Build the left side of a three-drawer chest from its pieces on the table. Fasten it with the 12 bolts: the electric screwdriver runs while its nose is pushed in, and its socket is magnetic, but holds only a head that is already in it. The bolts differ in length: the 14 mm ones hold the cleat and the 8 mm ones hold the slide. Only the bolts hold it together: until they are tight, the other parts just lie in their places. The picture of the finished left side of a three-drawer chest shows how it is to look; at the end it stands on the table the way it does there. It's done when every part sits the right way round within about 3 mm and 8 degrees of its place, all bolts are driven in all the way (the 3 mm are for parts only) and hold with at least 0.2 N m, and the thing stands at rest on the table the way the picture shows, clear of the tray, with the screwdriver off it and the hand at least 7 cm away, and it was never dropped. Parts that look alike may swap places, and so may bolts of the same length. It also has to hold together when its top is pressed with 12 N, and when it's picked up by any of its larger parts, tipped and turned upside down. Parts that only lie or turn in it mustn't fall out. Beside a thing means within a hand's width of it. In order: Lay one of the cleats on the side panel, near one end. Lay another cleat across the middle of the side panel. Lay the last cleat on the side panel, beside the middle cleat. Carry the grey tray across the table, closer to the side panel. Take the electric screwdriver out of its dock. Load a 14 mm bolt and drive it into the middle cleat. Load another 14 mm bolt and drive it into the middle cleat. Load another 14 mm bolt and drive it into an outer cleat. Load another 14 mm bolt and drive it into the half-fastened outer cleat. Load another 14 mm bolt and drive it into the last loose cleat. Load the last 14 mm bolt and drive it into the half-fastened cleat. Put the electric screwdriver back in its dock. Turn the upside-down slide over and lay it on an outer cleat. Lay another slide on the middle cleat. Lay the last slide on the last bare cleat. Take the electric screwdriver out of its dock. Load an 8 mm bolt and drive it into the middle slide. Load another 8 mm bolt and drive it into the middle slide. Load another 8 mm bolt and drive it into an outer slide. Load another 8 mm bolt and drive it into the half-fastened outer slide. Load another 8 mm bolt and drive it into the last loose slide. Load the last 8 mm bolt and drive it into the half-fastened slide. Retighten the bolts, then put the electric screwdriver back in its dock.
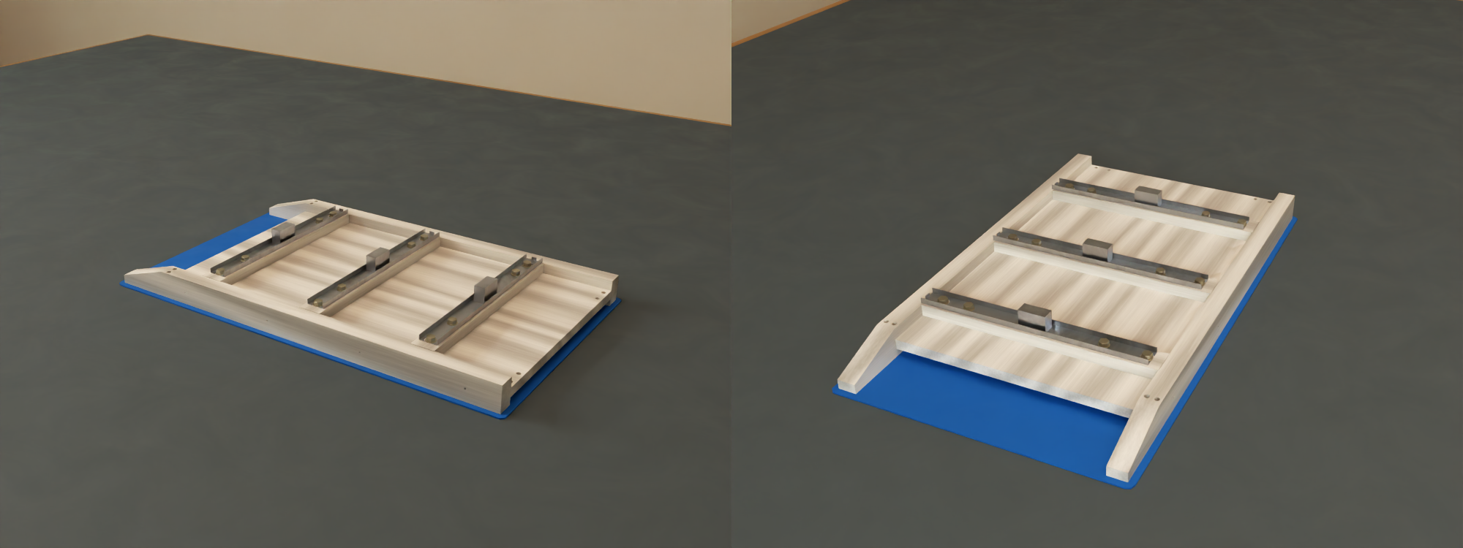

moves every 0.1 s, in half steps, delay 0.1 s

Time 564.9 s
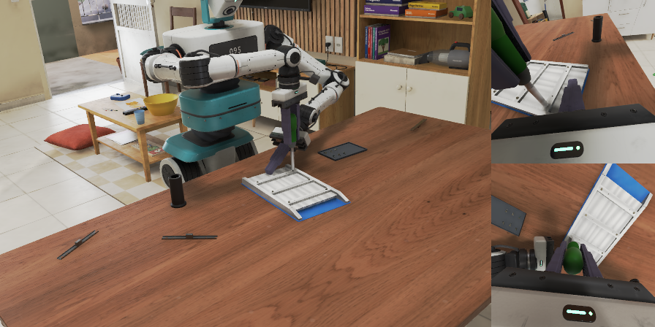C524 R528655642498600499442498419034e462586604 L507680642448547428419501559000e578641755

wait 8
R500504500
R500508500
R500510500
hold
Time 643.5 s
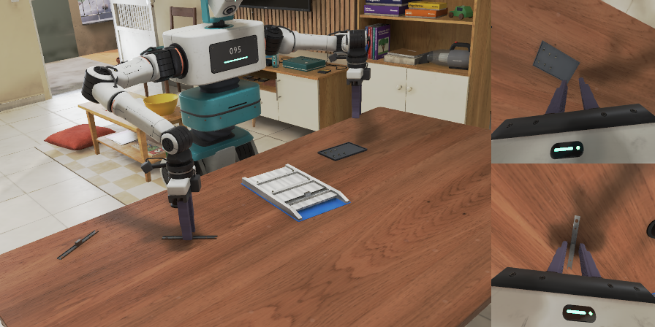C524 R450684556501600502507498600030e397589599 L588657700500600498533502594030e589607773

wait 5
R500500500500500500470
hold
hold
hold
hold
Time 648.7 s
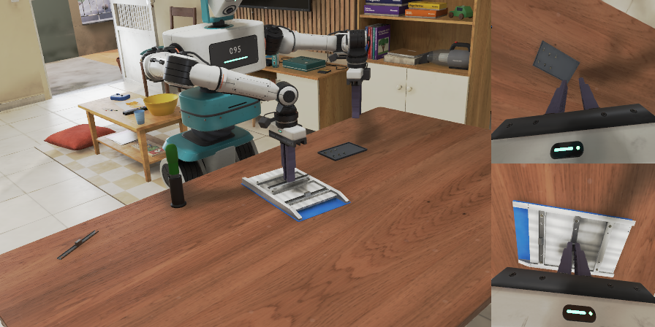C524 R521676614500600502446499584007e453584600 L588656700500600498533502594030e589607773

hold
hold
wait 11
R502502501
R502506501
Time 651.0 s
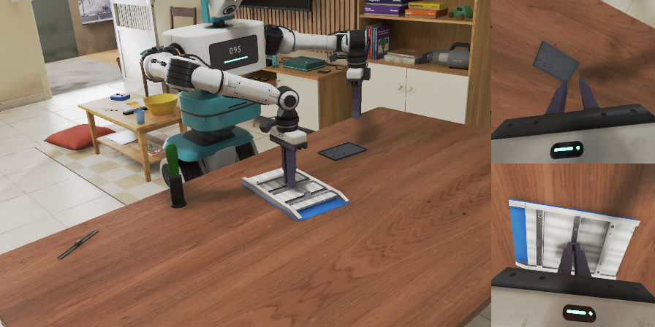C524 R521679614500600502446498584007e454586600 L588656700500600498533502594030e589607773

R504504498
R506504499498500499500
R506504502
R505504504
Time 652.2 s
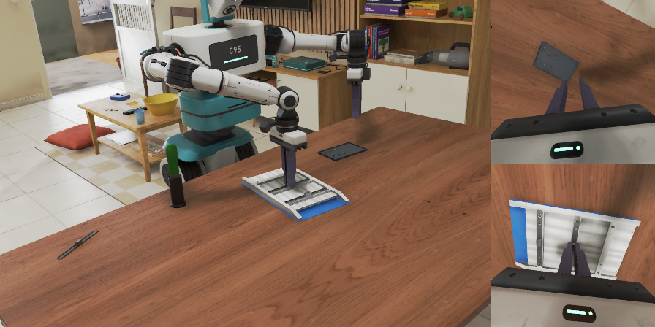C524 R521679614500600501446499584007e454586600 L588656700500600498533502594030e589607773

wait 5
R505504497
R509506495
R510506498
R510506500
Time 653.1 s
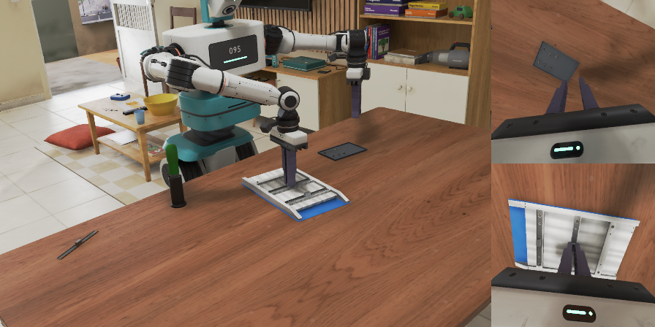C524 R521679614499600502446498584007e454586600 L588656700500600498533502594030e589607773

R507506504
R505506504
R502506504
R500506503
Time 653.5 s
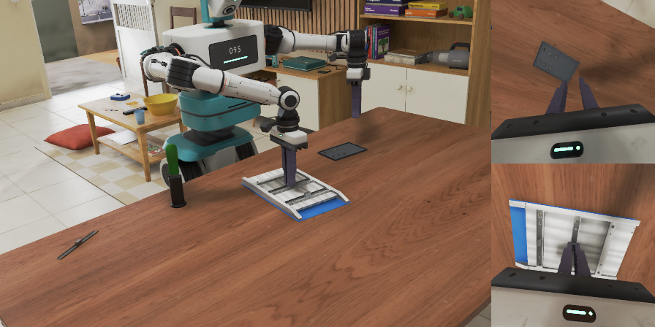C524 R521679614499600501446499584007e455586600 L588656700500600498533502594030e589607773

R499506502
R500504500
R503504497
R504504495
R505504497
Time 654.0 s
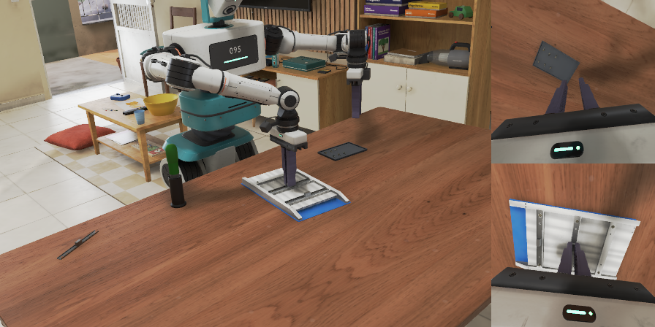C524 R521679614499600501446499584007e454586600 L588656700500600498533502594030e589607773

R507504498
R507504501
R506504502
R505504504e503494503
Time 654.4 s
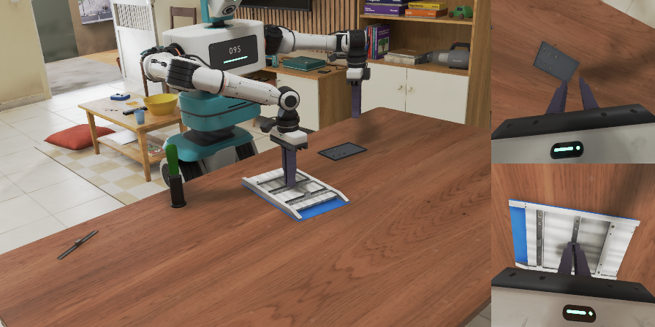C524 R521679614499600501446499584007e455586600 L588656700500600498533502594030e589607773

R502504504
R500504503
R499504502
R500504500
R500504497
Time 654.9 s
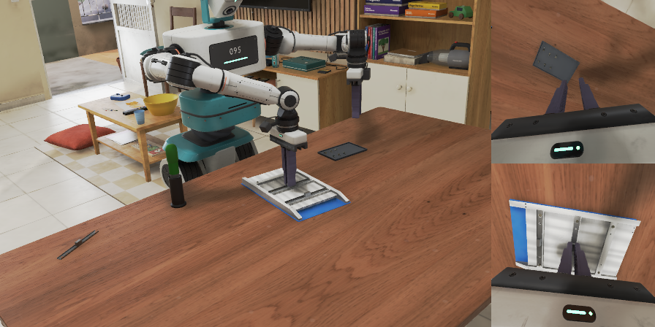C524 R521679614500600501446499584007e455585600 L588656700500600498533502594030e589608772

R503504497
hold
R504504498
R506504499
hold
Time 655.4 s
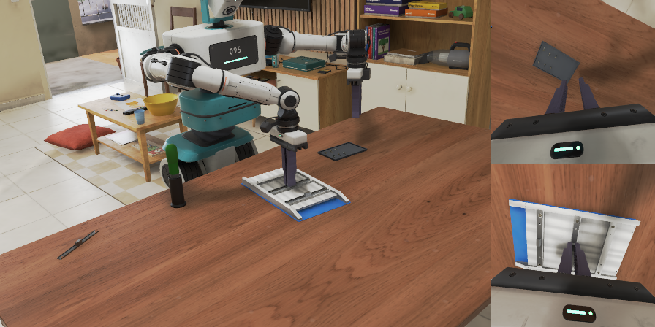C524 R521679614499600501446499584007e455585601 L588656700500600498533502594030e589607772

R503504500
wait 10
R503502500
R503502500500500500517
hold
hold
hold
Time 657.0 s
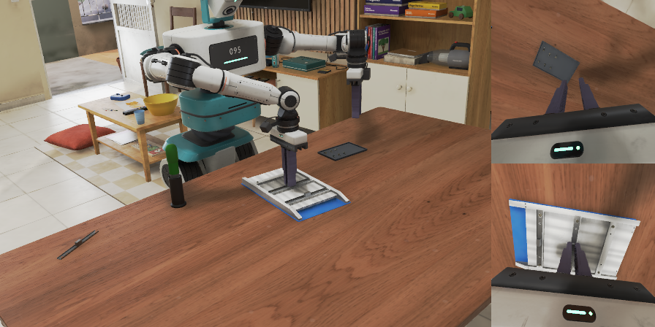C524 R522679614499600501446499584019e455585601 L588656700500600498533502594030e589608772

hold
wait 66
R500498500
R500492500
R500482500
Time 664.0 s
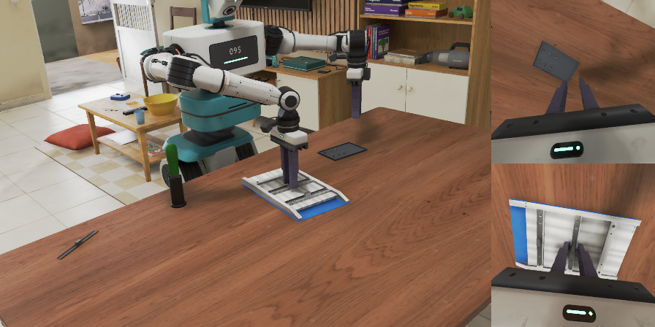C524 R522679614499600501446499584024e455585601 L588657700500600498533502594030e589608772

R493464496501502498500
R484446492501506498503
R458454481500520500500
R429476470499536502505
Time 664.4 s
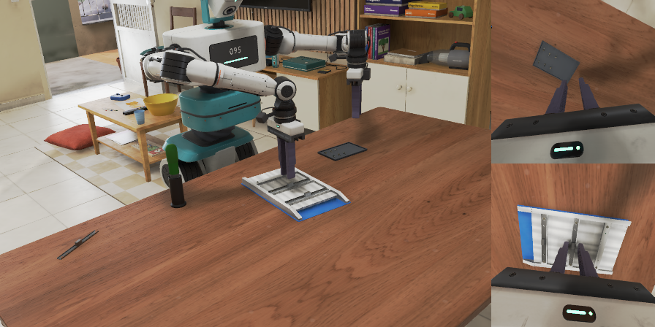C524 R519670612501600501450499586024e451581600 L588656700500600498533502594030e589608772

R411494463500544500500
R405502461502546501508e408490486
R404504462502548501500
R407502465502548501500
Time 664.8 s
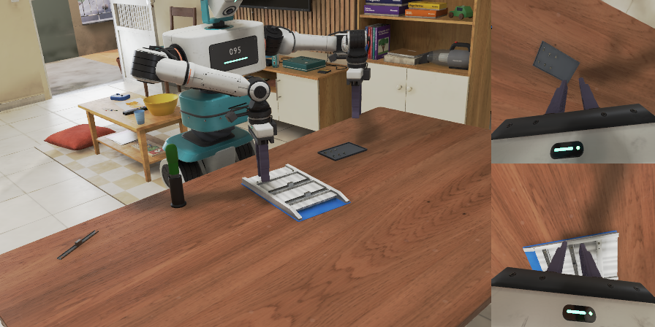C524 R499669605501600501481499598032e433578596 L588657700500600498533502594030e589608772

R406502463500546503500
R405504461499546502504
R408502460499546502500e408508514
R407502462500546503500
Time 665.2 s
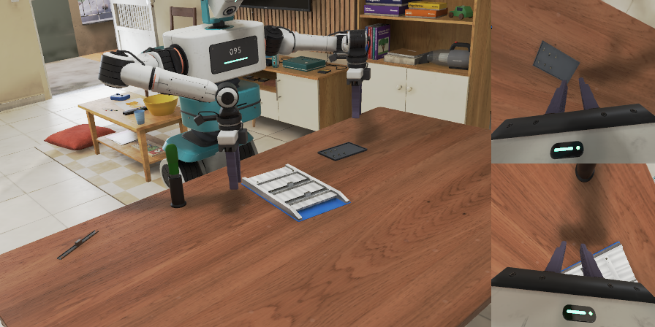C524 R478670597502600501517499598036e411579597 L588656700500600498533502594030e589608772

R407502462502546501500
R407504462500546500505e409536531
R405504461499546502500
R405504461500546503500
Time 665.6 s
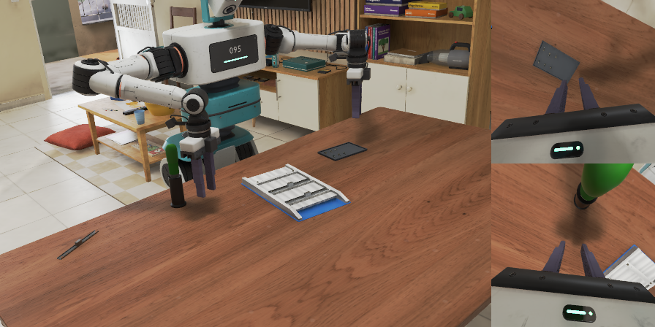C524 R458670589502600501551498586041e390585603 L588656700500600498533502594030e589607773

R408504463500548503500
R408502463499548502504
R406504463499546502500
R406504463500546500500e451534547
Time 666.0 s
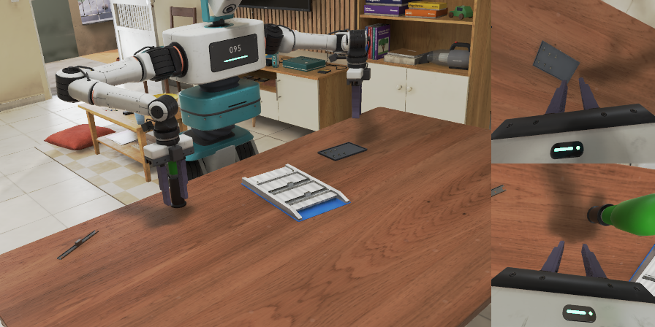C524 R438671582502600500578499562045e374591612 L588657700500600498533502594030e589607773

R406504463500546500500
R405502461500546503505
R406502456500546503500e477522531
R406502456499546502500
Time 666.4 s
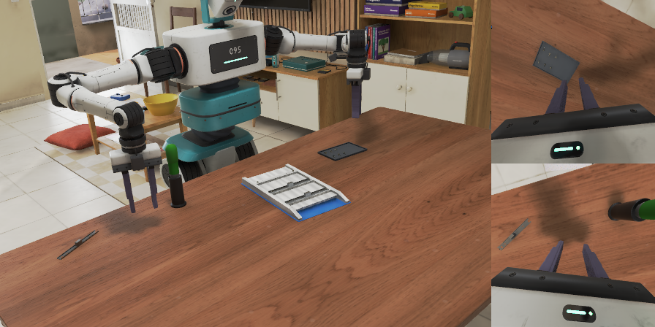C524 R417671573502600500595498531050e364597623 L588656700500600498533502594030e589607773

R407500459499546502500
R408500460500546503504
R408502460500546500500
R408502463499546502500e495510509
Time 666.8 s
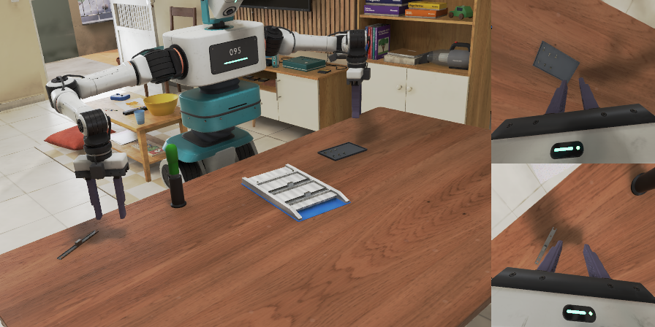C524 R397672564502600500600498495054e361600628 L588656700500600498533502594030e589608772

R416502467499542502500
R426502470499536502500
R444502477500528503500
R466502485499516502505
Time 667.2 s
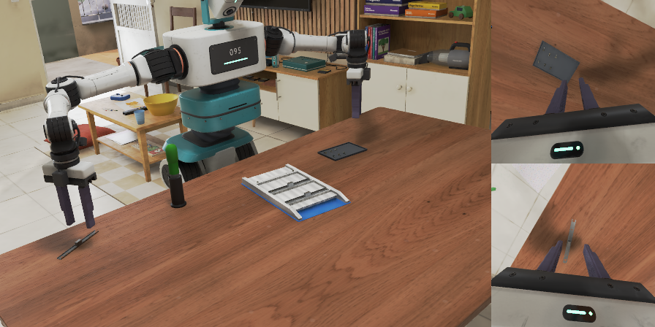C524 R380672558502600499594498465054e360601629 L588656700500600498533502594030e589608772

R485502493499508502500
hold
hold
R501500498500500500505
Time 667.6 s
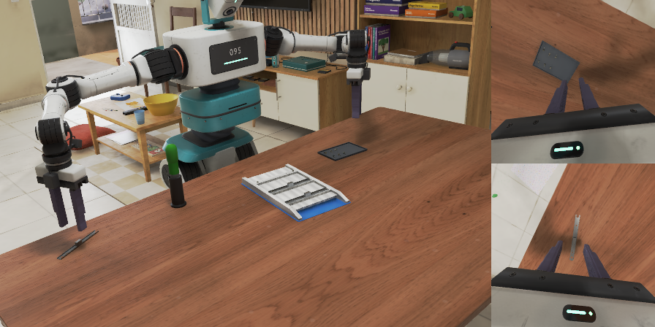C524 R377672556501600499592499460059e361601628 L588656700500600498533502594030e589608772

hold
hold
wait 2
R500500500500498500503
hold
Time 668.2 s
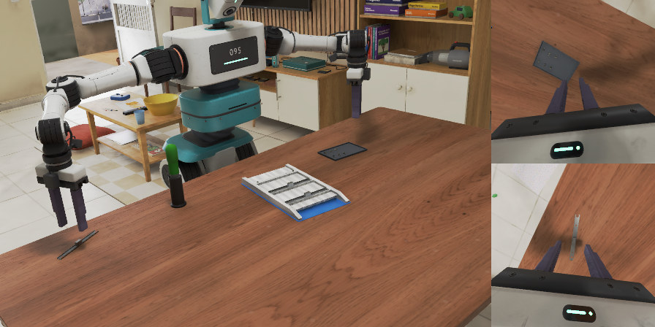C524 R377672556501600499592499460059e361601628 L588656700500600498533502594030e589608772

hold
hold
R500500500500502500494
hold
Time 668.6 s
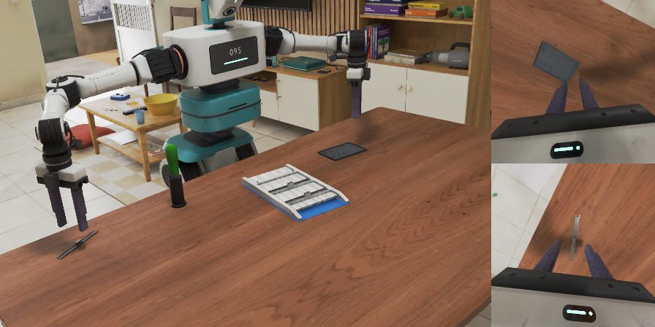C524 R377672556501600499592499461062e361601628 L588656700500600498533502594030e589608772

hold
R500500500500498500504
hold
hold
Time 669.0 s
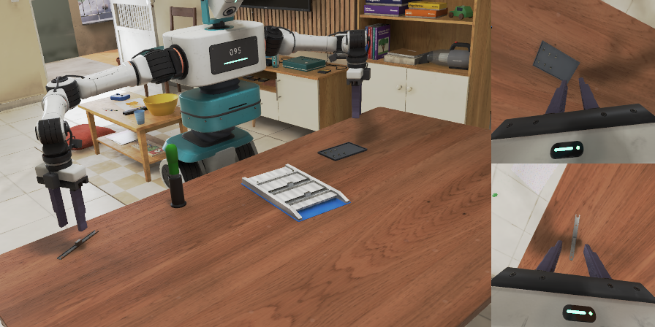C524 R377672556501600499592499461056e361601628 L588656700500600498533502594030e589608772

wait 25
R500500500500494500500
R500500500500482500500
R502500501500468500500
R503500500500456500500
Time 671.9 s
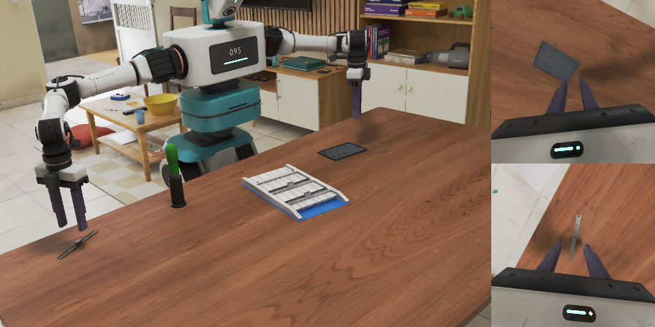C524 R377672556501600499594499467056e361601628 L588656700500600498533502594030e589608772

R501500498500446500500
R498500499500440500500e502506501
R500500500500438500500
R501500498498438499500
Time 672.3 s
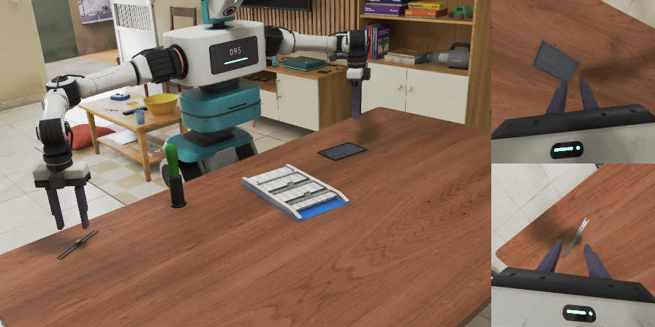C524 R376672556501600500600499506056e361601627 L588656700500600498533502594030e589608772

R502500501500436500500
R502500501500436500500
R503500500500436500500
R503500500500436500500
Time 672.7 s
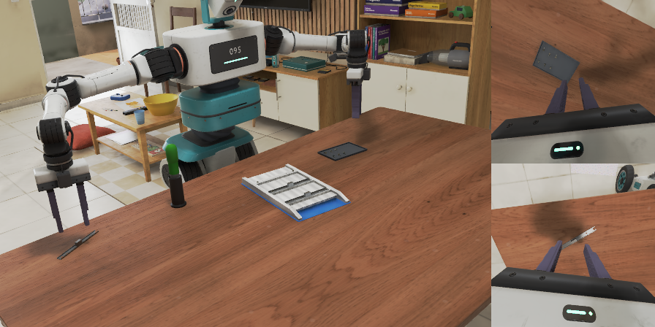C524 R376672556501600500586499552056e361600628 L588657700500600498533502594030e589608772

R502500501500438500500e500506500
R499500502500438500500
R500500500500436500500
R500498500500436500500
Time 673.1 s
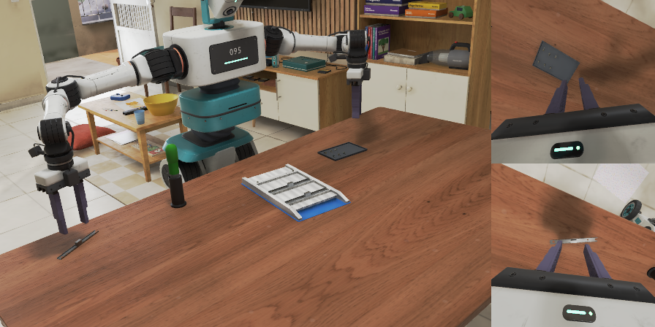C524 R375672556501600501552499586056e360601628 L588657700500600498533502594030e589608772

R502498501500436500500
R502500501500436500500
R500500500500438500500
R500500500500438500500e501506498
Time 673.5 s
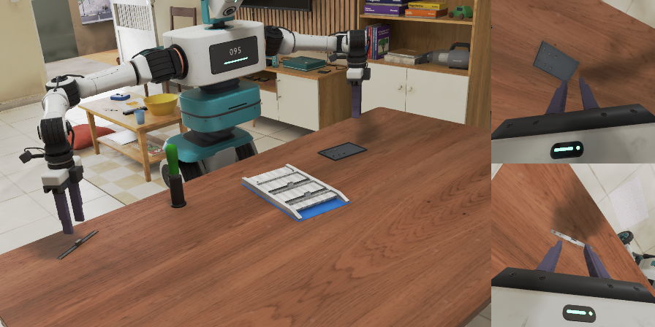C524 R375672555500600501505499600056e360600628 L588656700500600498533502594030e589608772

R502500501500436500500
R502500501500436500500
R499500502500438500500
R498500499500438500500
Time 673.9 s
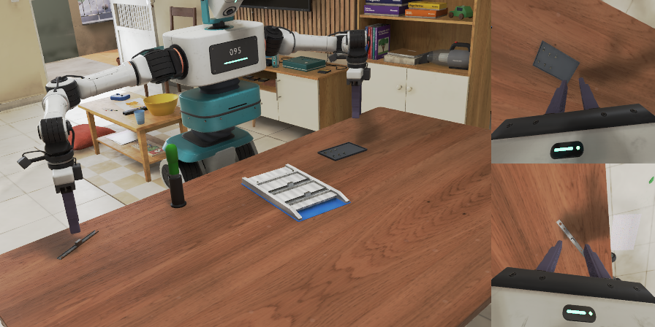C524 R376672554500600501457499591056e360601628 L588657700500600498533502594030e589608772

R501500498500436500500
R501500498502438501503
R500502500502442501500e503504497
R500512500500452500479
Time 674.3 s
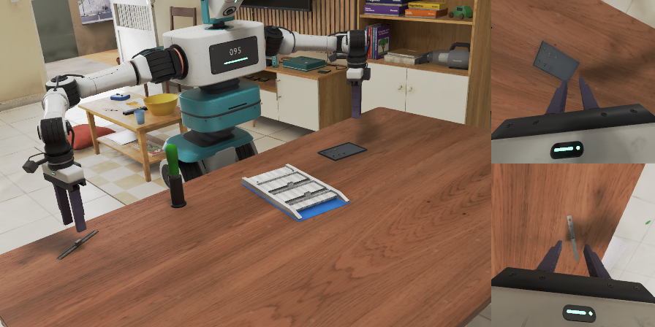C524 R376672553499600501420498561056e360600628 L588656700500600498533502594030e589608772

R500532500500470500500
R499546502500486500471
R500542500
R499532502
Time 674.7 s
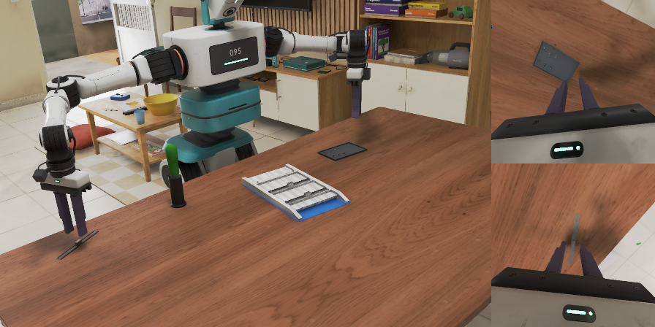C524 R377678553498600501408498539030e361600627 L588656700500600498533502594030e589608772

R499524502
R502518501
R502510501
hold
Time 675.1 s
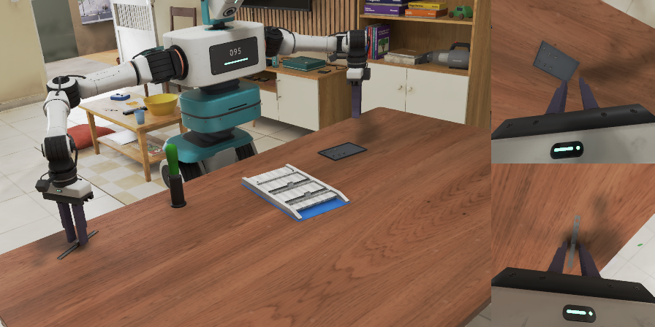C524 R376684554499600501408498539030e361600626 L588656700500600498533502594030e589608772

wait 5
R500500500500500500470
hold
hold
hold
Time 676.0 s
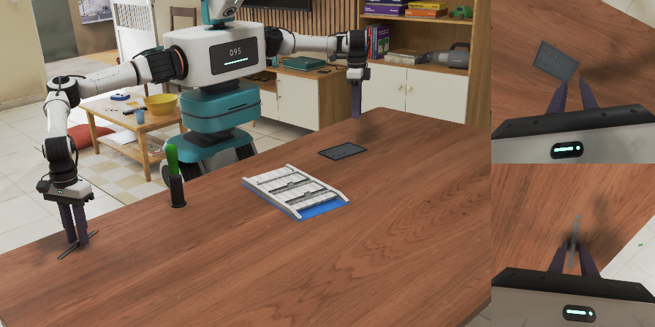C524 R377685554499600501408498539030e361600627 L588656700500600498533502594030e589608772

hold
hold
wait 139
R501496498 L498502499500502500503
R501488498 L493506496500508500500
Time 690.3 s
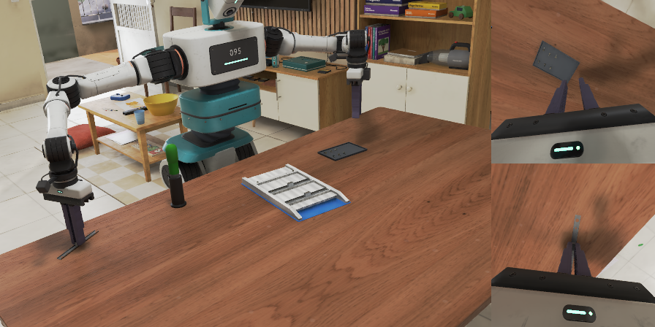C524 R377685554499600501408498539007e361600627 L588656700500600498533502594030e589608772

R503474500 L484514492500516500495
R507454504 L470524483500528500500
R524444502500504500500 L458532476500540500486
R555456499502508501500 L447542469500550500500
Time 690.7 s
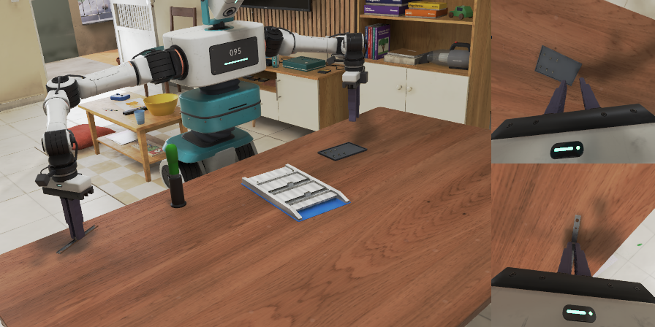C524 R378678554499600501408499539007e360600628 L585660697500600498545502589033e590610770

R584472499503512500500 L440546466500556500481
R597488499501512498500 L440546463500556500500
R600496502500512500500 L447546467500550500497
R601500503500514500500 L458544476500538500500
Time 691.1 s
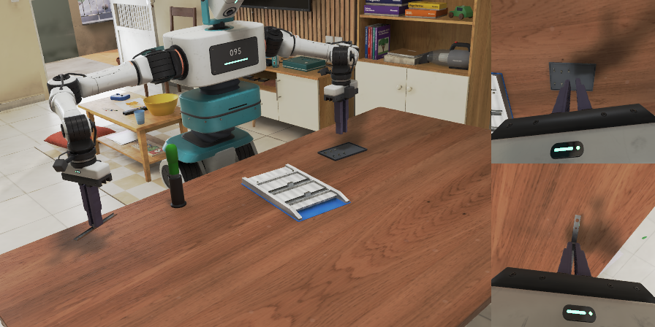C524 R394672553499600501411498546007e364598623 L572669690499600498577501564014e590617761

R603500504501514498500 L473538486500524500500
R603500510500514497500 L487528494499512502500
R601500516498514499500 L496520499
R597496523500512500500
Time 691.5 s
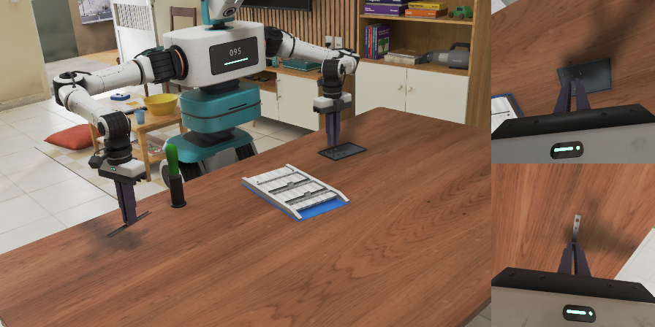C524 R416672555499600502417498555007e371595615 L566678687499600499588502547011e589621757

R592494530501512498500e536482472 L500502500
R586498537501512498500
R585500544498512499500
R583500553500512500500
